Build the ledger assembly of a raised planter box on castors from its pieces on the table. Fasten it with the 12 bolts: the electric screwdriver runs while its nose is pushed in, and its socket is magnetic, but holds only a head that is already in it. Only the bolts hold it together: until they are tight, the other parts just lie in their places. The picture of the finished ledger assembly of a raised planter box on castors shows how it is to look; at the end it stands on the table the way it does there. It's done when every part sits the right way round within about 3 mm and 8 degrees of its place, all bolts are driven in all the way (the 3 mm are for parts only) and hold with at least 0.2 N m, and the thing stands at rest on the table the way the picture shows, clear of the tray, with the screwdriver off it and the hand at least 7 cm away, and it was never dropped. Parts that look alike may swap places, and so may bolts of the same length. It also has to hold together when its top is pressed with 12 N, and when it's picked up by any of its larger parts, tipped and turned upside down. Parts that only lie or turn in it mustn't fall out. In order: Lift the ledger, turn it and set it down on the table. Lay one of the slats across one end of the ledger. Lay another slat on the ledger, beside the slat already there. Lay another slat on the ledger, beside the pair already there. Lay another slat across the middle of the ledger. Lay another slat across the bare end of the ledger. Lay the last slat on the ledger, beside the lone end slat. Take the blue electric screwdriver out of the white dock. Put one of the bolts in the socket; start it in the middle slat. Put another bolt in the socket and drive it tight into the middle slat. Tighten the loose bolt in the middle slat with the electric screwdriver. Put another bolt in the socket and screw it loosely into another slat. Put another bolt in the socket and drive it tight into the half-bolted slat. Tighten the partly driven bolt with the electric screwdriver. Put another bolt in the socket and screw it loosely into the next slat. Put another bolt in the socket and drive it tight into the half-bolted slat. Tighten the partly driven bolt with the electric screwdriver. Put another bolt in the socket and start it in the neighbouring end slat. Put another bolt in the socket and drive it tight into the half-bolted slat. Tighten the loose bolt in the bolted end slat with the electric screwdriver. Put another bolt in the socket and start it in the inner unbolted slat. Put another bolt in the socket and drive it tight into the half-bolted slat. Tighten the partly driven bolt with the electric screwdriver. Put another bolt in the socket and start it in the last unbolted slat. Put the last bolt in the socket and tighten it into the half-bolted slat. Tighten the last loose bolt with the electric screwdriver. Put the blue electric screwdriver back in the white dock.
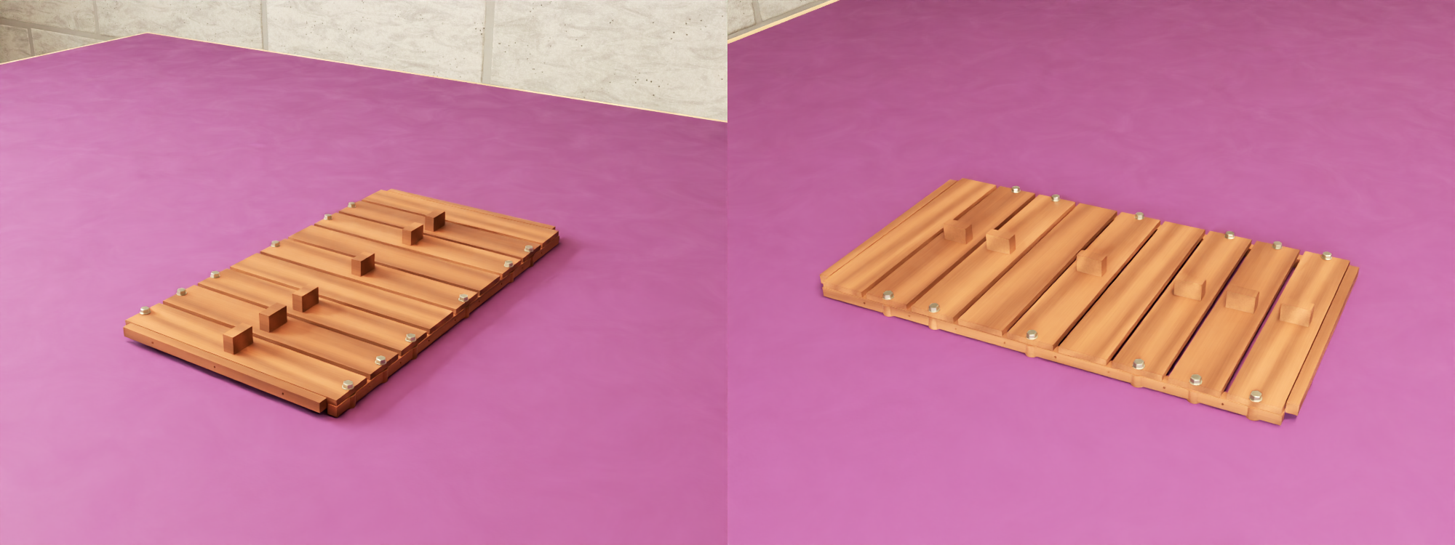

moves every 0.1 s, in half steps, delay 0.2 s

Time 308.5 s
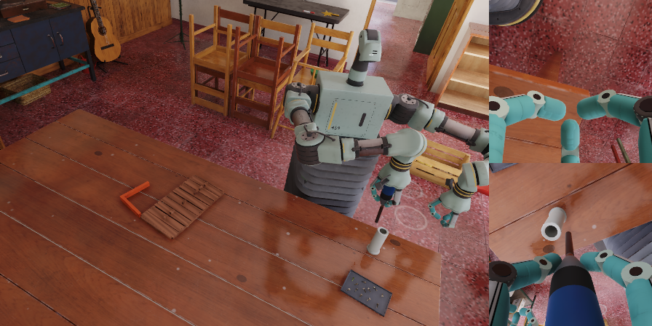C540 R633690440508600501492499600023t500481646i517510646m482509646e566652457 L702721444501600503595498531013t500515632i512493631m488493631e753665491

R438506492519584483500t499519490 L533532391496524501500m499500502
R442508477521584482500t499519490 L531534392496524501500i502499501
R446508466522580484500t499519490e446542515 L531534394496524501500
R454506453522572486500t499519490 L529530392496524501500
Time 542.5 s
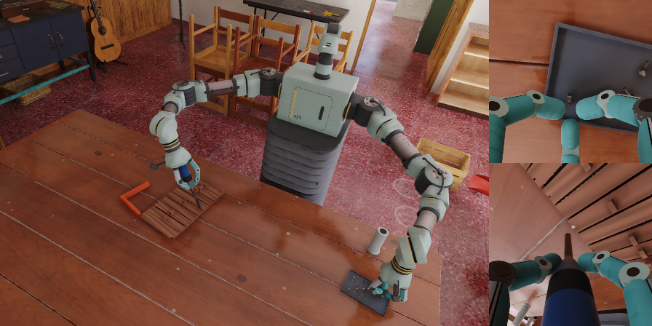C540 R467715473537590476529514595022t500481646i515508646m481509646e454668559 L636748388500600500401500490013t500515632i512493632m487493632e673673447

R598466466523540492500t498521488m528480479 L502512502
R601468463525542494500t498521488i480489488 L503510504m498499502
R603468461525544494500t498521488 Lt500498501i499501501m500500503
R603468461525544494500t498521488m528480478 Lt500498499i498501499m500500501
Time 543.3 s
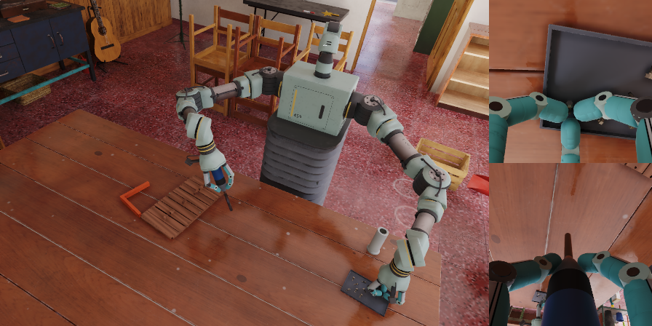C540 R500705461535592484569486571022t500481646i515508646m481509646e461665539 L636751388500600500400500493005t500512631i509495630m492495628e671674447

R602468465524546496500t498521488 L501504504t500497499i496502499
R602466465524546496500t498521488 L499504504m502501500
R601468463522544496500t498521488 L494504503
R594472466520540499500t498521488 L491504506t500497499i496503498
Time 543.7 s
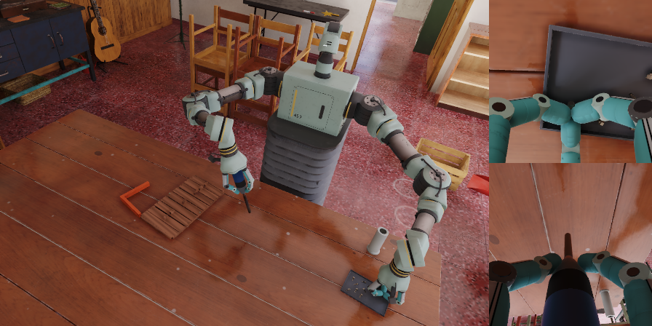C540 R517700455533594489585476547022t500481646i515508646m481509646e469663526 L636751388500600500400500493001t500510630i507496629m494497628e672674447

R580476471518536499500t498521488 L487504506m503502499
R560480480514528500500t498521488 L485504507
R538486488510520498500t498521488 L485504507t500500501i498502500m501501501
R519490495t498522488
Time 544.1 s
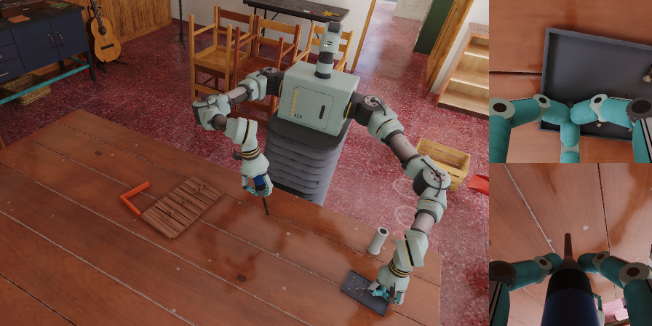C540 R533696449532595493593470522022t500481646i515508646m481508646e480660514 L635751387500600500400500492000t500508630i507495630m494496629e671674447

Rt498521488 L493504507t500499500i499501500
Rt498521488 Lt500500499i499500499m500501499
Rt498521488 Lt500502502i502499502m497499503
Rt498521488
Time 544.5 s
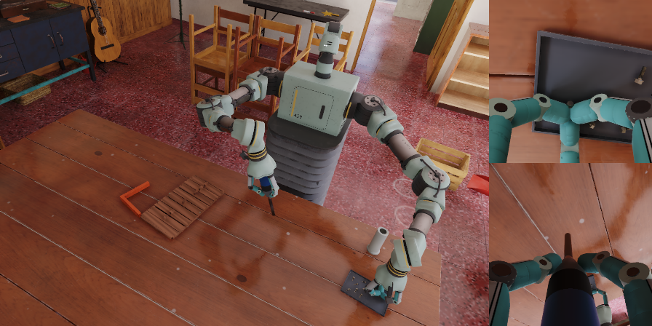C540 R537695448532595494594469515022t500481646i515508646m481508646e484659510 L634751388500600500400500493000t500508631i507495631m494496630e670674446

Rt498521488 Lt500501501i500500501m498500502
Rt498521488 Lt500498499i497502498m501502499
Rt498521488 Lt500497499i496503497m503503498
Rt498521488 Li495503497m504503498
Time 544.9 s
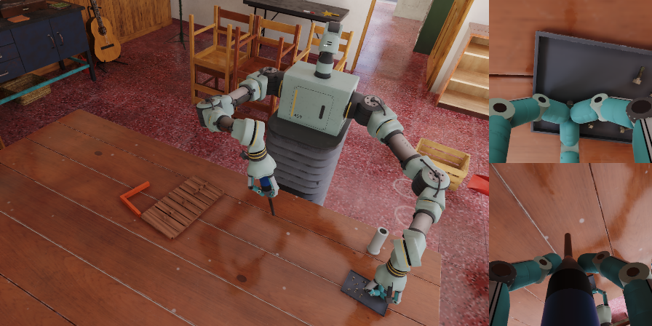C540 R537695448532595494594469515022t500481646i515508646m481508646e484659510 L634751388500600500400500493001t500509631i507495631m493495630e670674446

Rt498522488 Lt500499500i498502499m501502500
Rt498522488
Rt498521488 Li497502499
Rt498521488
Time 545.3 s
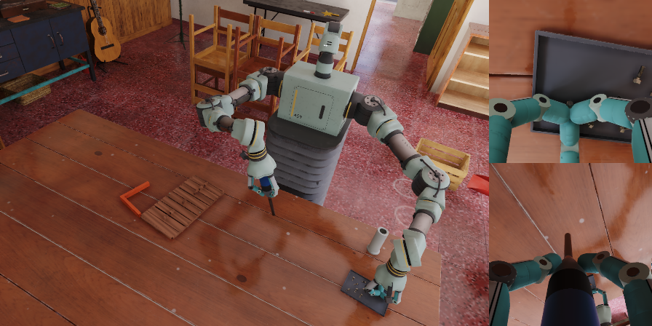C540 R537695448532595494594469516022t500481646i515508646m481508646e484659510 L634751388500600500400500493000t500508631i507495631m494496630e670674446

Rt498521488
Rt498522488 Lm502502500
Rt498522488
Rt498521488
Rt498521488 Lm502502499
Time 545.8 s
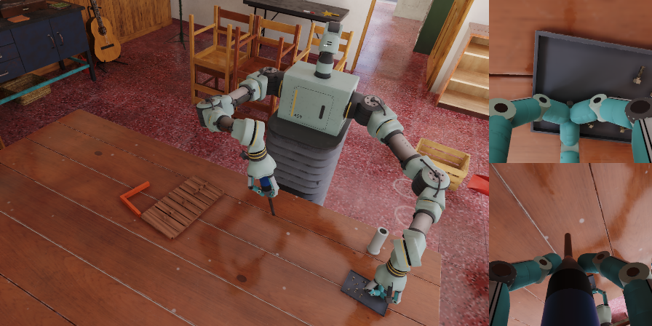C540 R537695448532595494594469516022t500481646i515508646m481508646e484659510 L634751388500600500400500493000t500508631i507495631m494496630e670674446

Rt498521488 Lt500498499
Rt498522488
Rt498522488
Rt498521488
Rt498521488
Rt498521488
Rt498522488
Rt498522488
Rt498521488
Rt498521488 L499502504
Rt498521488 L499498504
Rt498522488 L499486504
Rt498522488 L497470505
Rt498521488 L489454510501504504500t500498499
R499494504t498521488 L479446518501510508500i497502498
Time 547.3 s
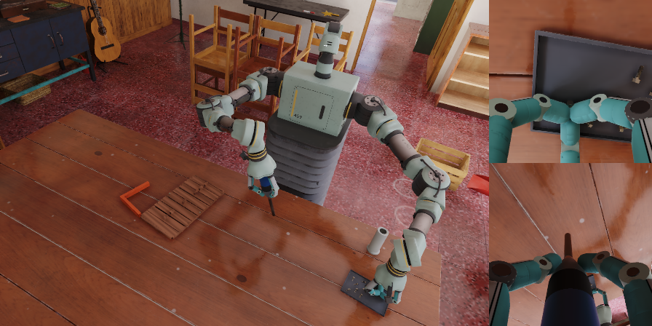C540 R537695448532595494594469516022t500481646i515508646m481508646e484659510 L633750388500600500400500493000t500508631i507496631m494496631e670674446

Rt498521488 L462450530503520518500
Rt498522488 L444460542506528523500
Rt498522488 L424474553505540532500
Rt498521488 L409484562504546538500
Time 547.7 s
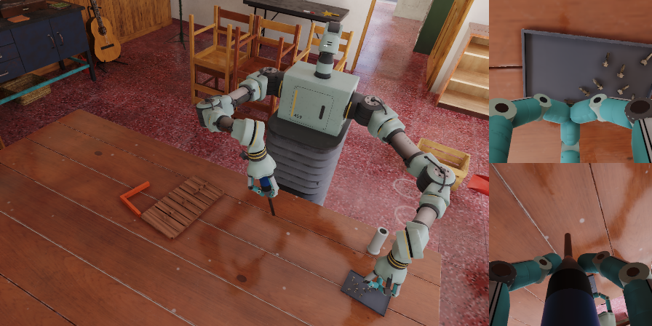C540 R536695448532595494594469515022t500481646i515508646m481508646e484659510 L629742391494600501400494500000t500508631i507496632m494496631e673671447

Rt498521488i480489487 L404490569501550542500
Rt498521488 L400492569499548545500
Rt498522488 L400492571497548545500
R501498504t498522488 L400494571493548546500
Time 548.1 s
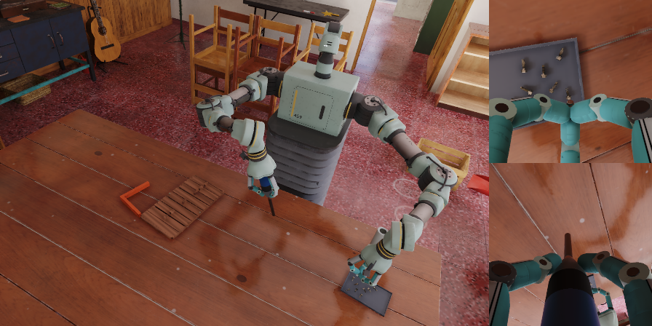C540 R537695447532595494594469516022t500481646i515508646m481508646e484659510 L613740401474596508407473526000t500508631i507496632m494496631e676672448

R500502502t498521488 L400494571491546546500
R502506502t498521488 L400496571488544549500
R502508502t498521488 L398494571486542549500
R503508504t498522488 L398494571484542549500
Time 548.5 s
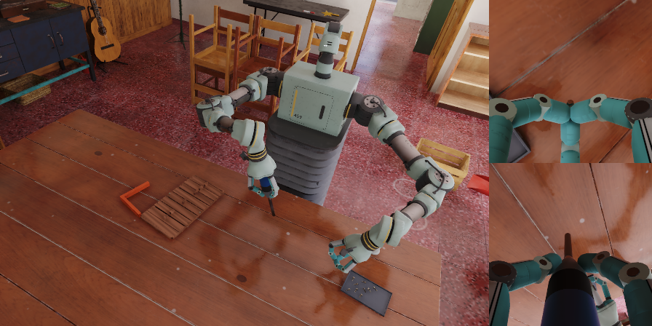C540 R537696447532595494594469516022t500481646i515508646m481508646e484659510 L595739413452587515429452551000t500508631i507496632m494496631e677678450

R503504504t498522488 L398492569480540550500
R501502504t498521488 L398494571478536552500
Rt498521488 L398494571476534553500
Rt498522488 L400494571476532553500
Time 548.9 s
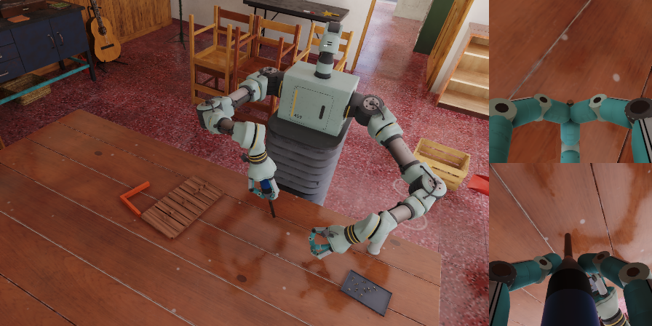C540 R537698447532595494594469515022t500481646i515508646m481508646e484660510 L577738425434572521460442571000t500508631i507496632m494496631e675686452

Rt498522488 L402494569474528549500
Rt498521488 L407494564475524547500
Rt498521488 L418490554478516538500
Rt498522488 L432486544484512529500
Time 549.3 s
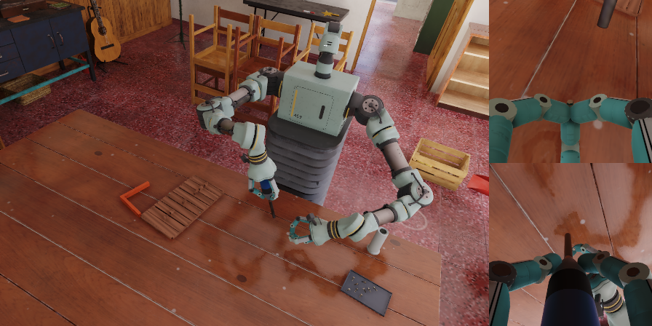C540 R537698447532595494594469516022t500481646i515508646m481508646e484661510 L559737436419553526492446584000t500508631i507496632m494496631e670697454

Rt498522488 L454484528489506518500
Rt498521488 L471486519
Rt498521488
Rt498522488
